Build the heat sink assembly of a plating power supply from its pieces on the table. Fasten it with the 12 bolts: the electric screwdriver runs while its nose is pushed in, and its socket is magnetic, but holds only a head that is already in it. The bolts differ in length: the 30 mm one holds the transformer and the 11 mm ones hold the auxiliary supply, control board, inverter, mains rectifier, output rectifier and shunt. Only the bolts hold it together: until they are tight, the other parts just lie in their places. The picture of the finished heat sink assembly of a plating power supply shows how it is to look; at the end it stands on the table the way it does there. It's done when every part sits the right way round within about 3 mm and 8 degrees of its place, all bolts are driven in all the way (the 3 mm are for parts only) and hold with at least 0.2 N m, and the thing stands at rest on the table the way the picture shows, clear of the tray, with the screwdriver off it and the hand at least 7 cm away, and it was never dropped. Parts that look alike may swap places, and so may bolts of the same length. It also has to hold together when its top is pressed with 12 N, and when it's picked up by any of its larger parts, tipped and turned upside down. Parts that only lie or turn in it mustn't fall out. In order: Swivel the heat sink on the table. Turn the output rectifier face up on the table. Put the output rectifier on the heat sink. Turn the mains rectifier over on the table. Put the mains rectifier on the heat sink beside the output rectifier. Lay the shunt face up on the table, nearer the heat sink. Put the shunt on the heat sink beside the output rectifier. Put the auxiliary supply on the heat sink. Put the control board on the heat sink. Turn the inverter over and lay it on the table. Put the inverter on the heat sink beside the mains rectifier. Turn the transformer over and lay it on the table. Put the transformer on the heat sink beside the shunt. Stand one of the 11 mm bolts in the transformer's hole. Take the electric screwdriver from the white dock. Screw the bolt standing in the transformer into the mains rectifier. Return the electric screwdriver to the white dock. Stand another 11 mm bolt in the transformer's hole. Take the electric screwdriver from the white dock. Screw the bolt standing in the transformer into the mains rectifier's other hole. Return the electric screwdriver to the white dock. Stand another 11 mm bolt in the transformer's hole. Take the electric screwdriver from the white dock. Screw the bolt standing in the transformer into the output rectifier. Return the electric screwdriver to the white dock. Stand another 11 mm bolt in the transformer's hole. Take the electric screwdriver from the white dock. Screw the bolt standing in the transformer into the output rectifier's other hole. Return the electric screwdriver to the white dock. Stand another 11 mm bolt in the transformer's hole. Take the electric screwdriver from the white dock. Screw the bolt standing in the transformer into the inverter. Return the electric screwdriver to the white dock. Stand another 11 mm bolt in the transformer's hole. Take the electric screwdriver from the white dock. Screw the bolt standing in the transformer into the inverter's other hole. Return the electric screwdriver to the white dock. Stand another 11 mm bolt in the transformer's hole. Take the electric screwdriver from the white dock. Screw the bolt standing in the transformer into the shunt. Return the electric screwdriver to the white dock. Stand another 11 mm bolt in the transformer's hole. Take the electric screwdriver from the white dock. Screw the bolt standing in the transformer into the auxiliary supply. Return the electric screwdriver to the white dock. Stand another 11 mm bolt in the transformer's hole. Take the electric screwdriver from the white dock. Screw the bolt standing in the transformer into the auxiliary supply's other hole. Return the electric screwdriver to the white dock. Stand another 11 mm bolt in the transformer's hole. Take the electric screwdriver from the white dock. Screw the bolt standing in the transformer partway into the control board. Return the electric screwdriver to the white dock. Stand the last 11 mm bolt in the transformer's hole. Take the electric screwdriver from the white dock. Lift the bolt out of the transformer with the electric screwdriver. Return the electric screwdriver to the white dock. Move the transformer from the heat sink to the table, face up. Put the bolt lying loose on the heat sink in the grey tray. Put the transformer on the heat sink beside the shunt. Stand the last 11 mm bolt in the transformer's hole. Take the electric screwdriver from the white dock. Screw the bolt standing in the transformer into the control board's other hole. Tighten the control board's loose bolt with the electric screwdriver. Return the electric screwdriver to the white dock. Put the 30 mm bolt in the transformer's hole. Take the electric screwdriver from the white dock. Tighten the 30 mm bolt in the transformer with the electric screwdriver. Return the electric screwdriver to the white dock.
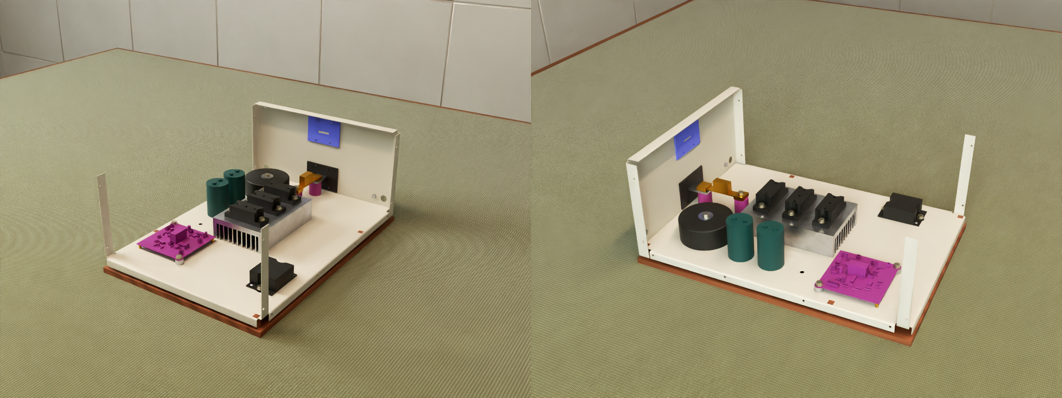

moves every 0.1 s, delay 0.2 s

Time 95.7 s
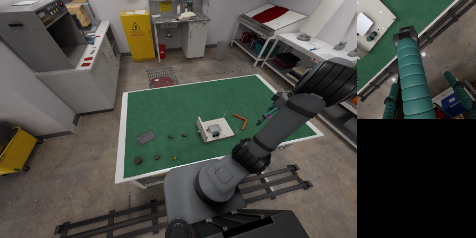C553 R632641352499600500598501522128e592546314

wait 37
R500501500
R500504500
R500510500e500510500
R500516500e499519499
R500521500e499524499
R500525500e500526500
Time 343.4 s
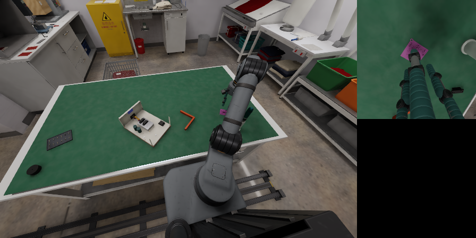C553 R595667409499600500583501444044e574566361

R501506500500534500500
R502506499500530500500
R502505499500523500500
R501503500500515500500
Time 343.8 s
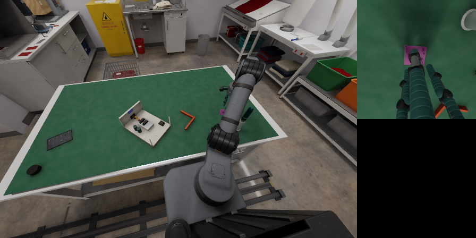C553 R596670409499600500545500411044e573568363

R500501500500507500500
hold
hold
R500500500500500500500
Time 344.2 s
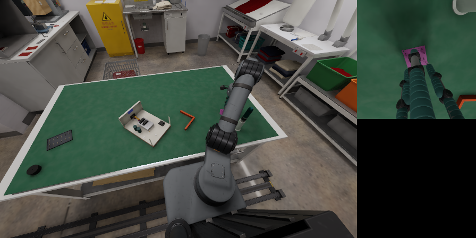C553 R596671409499600500522500402044e573569363

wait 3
R500500500500500500477
R500501500
R500504500
R500508500
R500510500
R500512500
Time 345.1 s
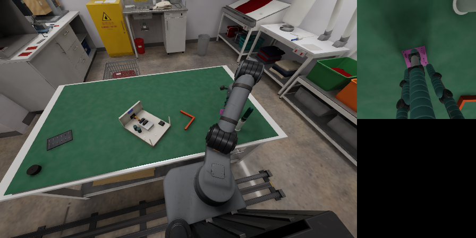C553 R596673409499600500521500402044e573569363

R500513500
R501511500
R501509500
R501506500
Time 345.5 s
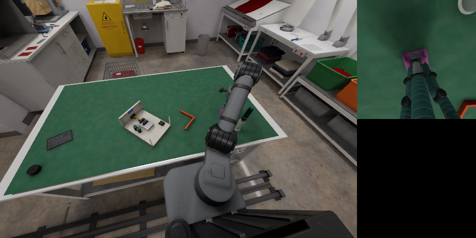C553 R596678409499600499521500402020e574571365

R500504500501500499486
hold
R499501500500500500500
R500501500
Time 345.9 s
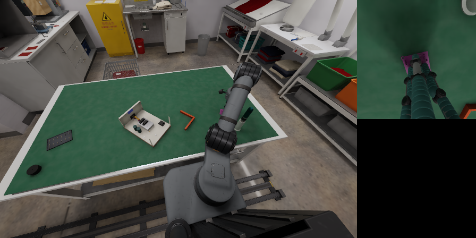C553 R596681409500600500521500402018e574573366

hold
hold
R500501500500500500496
hold
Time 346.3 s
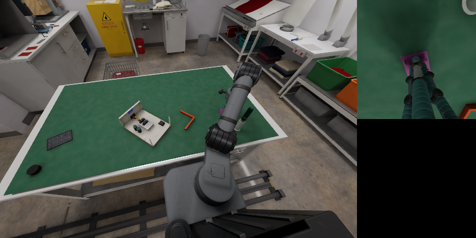C553 R596680409500600500521500402010e574573366

R500501500500500500504
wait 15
R500499500
R500496500
R495489498500497500500
R488482495500493500500
R477478492500487500500
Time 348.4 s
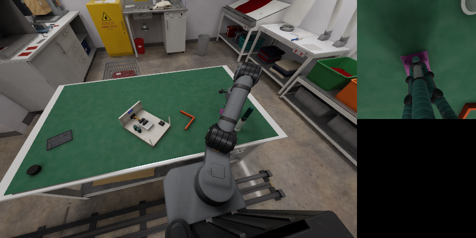C553 R596679408499600500522500402010e574572365

R467477489499482500500
R461477486499478500500
R458477483499476500500
R457477483499476501500
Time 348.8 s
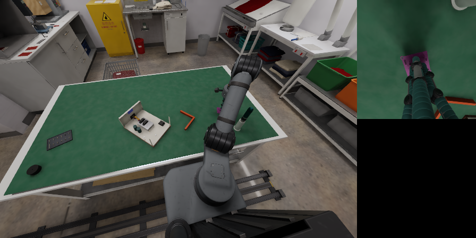C553 R585670404500600501543501410010e567563361

R457477483498475501500
R457478483498475500500
R457478483499475500500
R456478483499475501500
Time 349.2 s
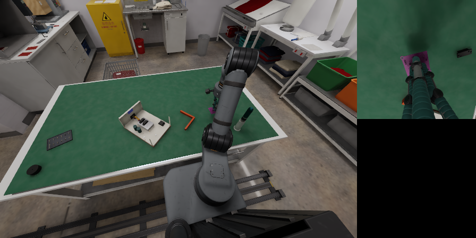C553 R566659397500600501573500432010e554552352

R456480483499475501500
R455486483499474500500
R453491483498473500500
R452495483498473501500
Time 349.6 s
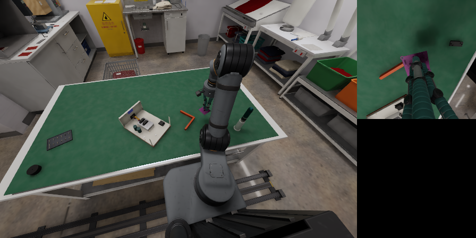C553 R547650390500600501593500464010e543545341

R452499482499473501500
R452500481500473501500
R451500482500473501500
R451500482499473500500
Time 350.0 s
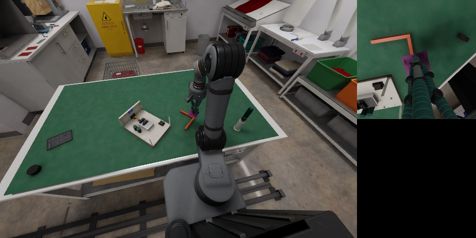C553 R526649381500600500600500505010e533542334

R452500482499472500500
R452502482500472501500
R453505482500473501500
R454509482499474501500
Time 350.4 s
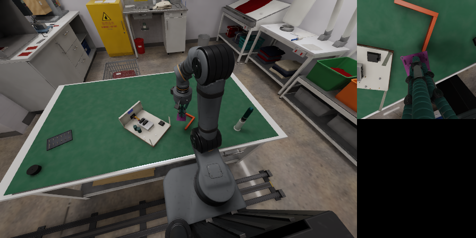C553 R505649373500600500589500546010e524541329

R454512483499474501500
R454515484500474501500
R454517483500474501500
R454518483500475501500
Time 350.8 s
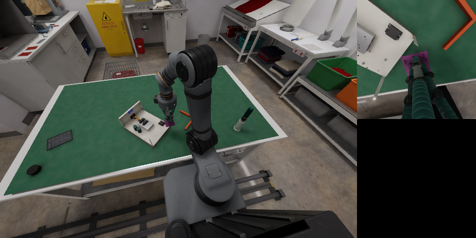C553 R485653365500600499564501577010e513542329

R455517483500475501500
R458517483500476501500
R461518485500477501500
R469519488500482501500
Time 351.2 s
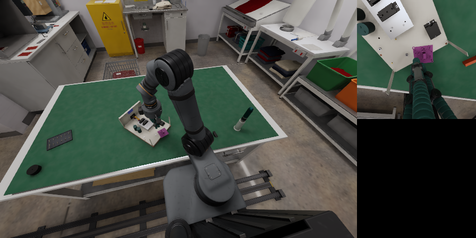C553 R465661358501600499529501596004e498546330

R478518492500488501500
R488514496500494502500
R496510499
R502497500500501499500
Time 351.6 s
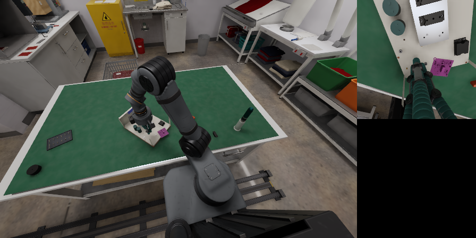C553 R453669353501600499505501600004e486551331

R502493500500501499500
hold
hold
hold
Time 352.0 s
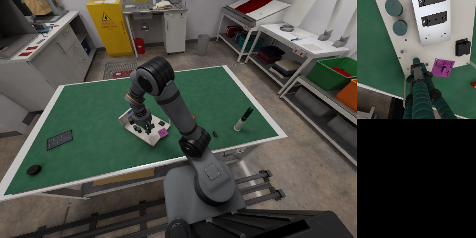C553 R453669353501600499506501600004e485552331

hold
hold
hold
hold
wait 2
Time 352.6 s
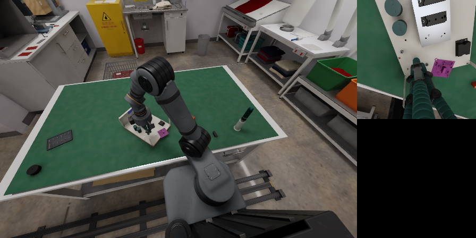C553 R453669353501600499506501600004e485552331

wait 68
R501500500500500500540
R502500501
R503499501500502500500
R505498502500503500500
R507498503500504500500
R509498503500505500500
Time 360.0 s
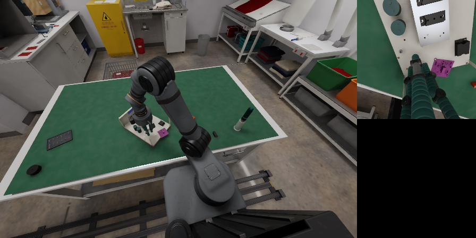C553 R453669353501600499506501600020e486551331

R510497504500505500500
R511497504500506500500
R515498505500508500500
R520499508500511500500
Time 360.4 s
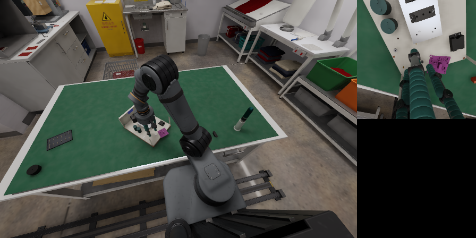C553 R457668355500600499514501599044e489550332

R524499510500513500500
R527499510500514500500
R525499509500513500500
R518500507500510500500
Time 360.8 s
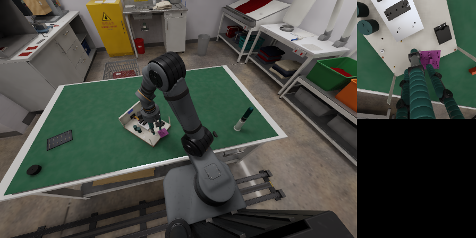C553 R466667358500600499529501596044e494549333

R510500504500506500500
R504500501
hold
R500500500500500499500
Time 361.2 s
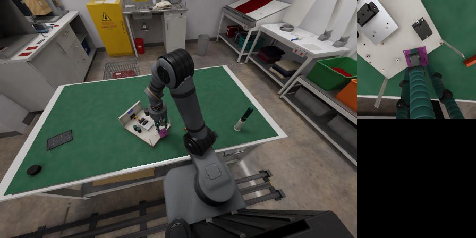C553 R474667361499600499544501590044e500548335

R500500500
hold
hold
hold
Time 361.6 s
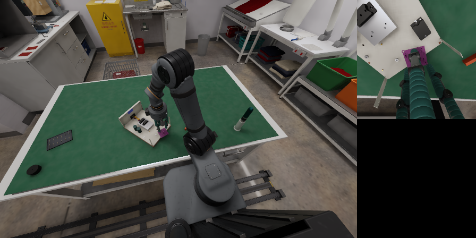C553 R474667361500600499544501590044e500548335

R500500500500500500480
R500501500
R500503500
R500507500
R500510500
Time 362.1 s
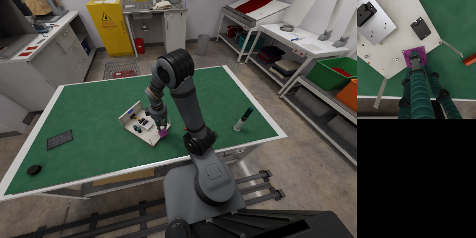C553 R474667361500600499544501590029e499548335

R500512500
R500513500
R501512500
R500510500
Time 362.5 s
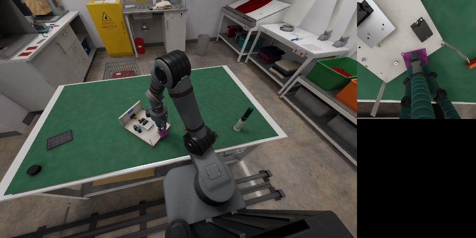C553 R474672361500600499544501590024e497549337

R500507500
R500503500501500500482
R500502500
hold
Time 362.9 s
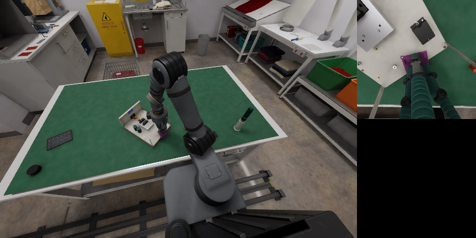C553 R474676361500600499544500590024e495552339

R500501500
hold
hold
hold
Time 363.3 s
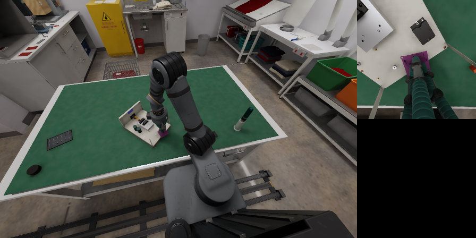C553 R474676361500600500544500590011e495552339

R500501500499500500504
hold
hold
R500499500
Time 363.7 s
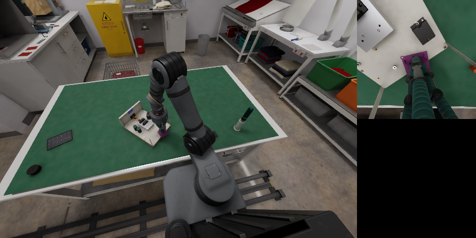C553 R474676361500600499544500590010e495552340

R500496500
R496492499500498500500
R489488496501494501500
R479486492501489500500
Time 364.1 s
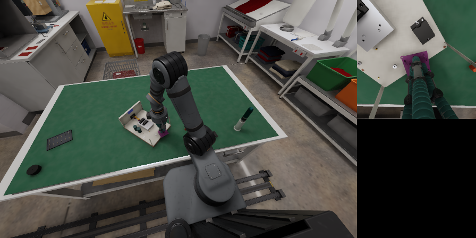C553 R474675361500600499544501590010e495551339

R470487489500484500500
R464490488500481500500
R464495487500481500500
R470501489500485501500
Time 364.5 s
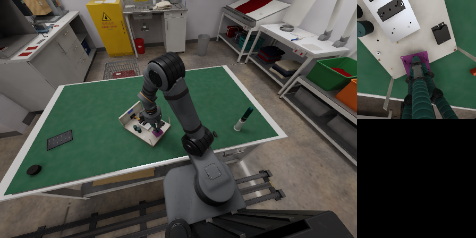C553 R466670358500600500529500596010e493550334

R479506493500490501500
R489507498500494501500
R496507500
R500505500
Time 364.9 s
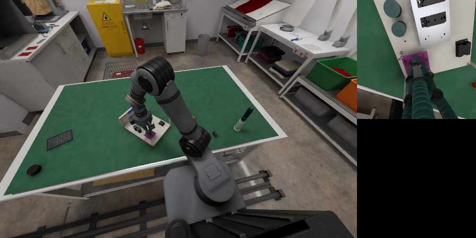C553 R452670353500600500506500600010e485552331

hold
hold
hold
hold
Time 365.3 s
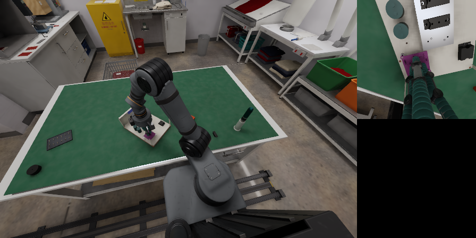C553 R452672353499600500505500600010e484553332

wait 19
R500501500
R500502500
R500503500500500499500
R500505500499500499500
R500506500
R500504500
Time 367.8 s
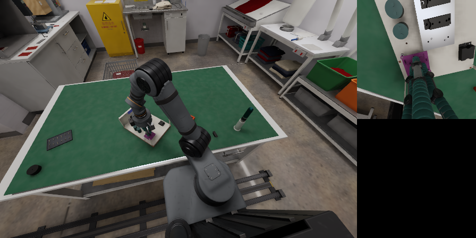C553 R452673353500600500505500600010e483553332

R500502499
hold
hold
hold
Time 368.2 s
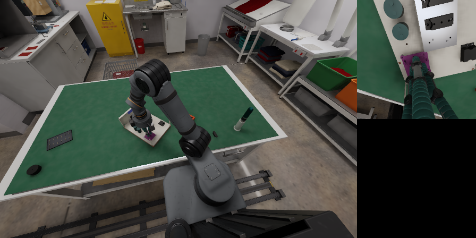C553 R452675353500600499505501600010e482554333

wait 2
R500501501
hold
R500502500
R500503500
R500503500
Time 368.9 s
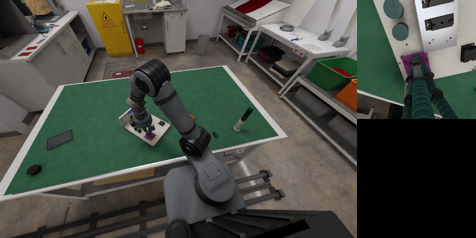C553 R452675353500600499505501600010e482555333

R500500500
hold
hold
hold
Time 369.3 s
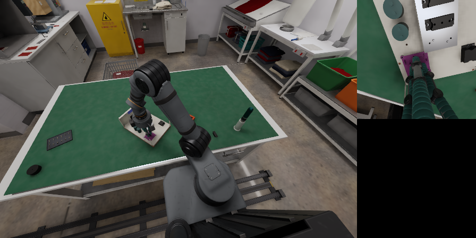C553 R452675353500600499505501600010e482555333

hold
hold
R500500500500500500514
hold
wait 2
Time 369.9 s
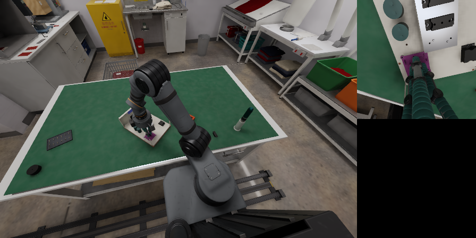C553 R452675353500600499505501600012e482555333

hold
hold
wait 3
R500498500
R500496500
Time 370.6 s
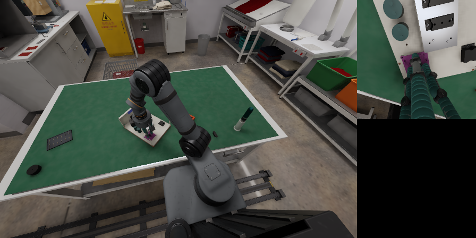C553 R452675353500600499505501600024e482555333

R500494500
R500492500500500499526
R499490500
R499489500
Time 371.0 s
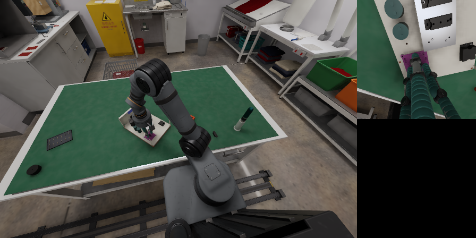C553 R452673353500600499505501600024e482554333

R500491500
R501492500
R500494500
R500496500
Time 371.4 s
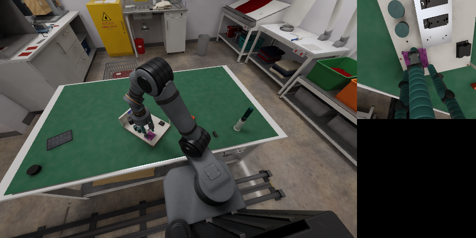C553 R452669353501600499505501600051e484552331

hold
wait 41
R501500500
R505499501
R512499501
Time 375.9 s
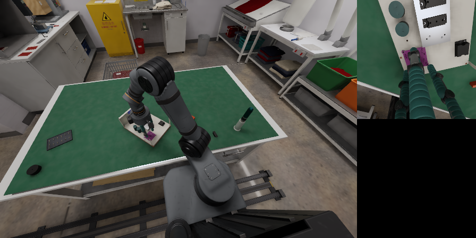C553 R452667353501600499505501600050e485551331

R523498502
R533497503
R541496503
R545495503
